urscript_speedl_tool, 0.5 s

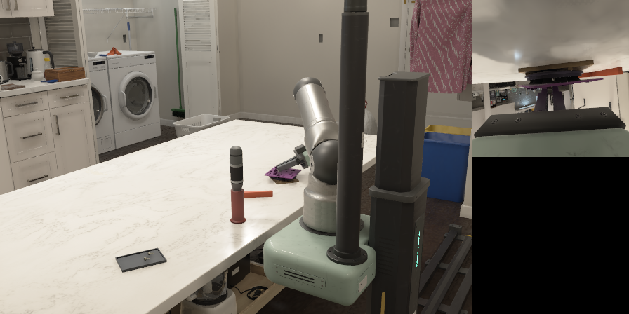R 150 561 1790, -93 37 -8, 9 0 -100, 9. Base. Camera 604, -1 28 96, 100 3 0

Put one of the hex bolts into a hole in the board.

speedl(in_tool([0.000, 0.000, 0.000, 0.00, 0.01, 0.01]), a=5)
rq_move(218)
set_base([0.000, 0.000, 0.000])
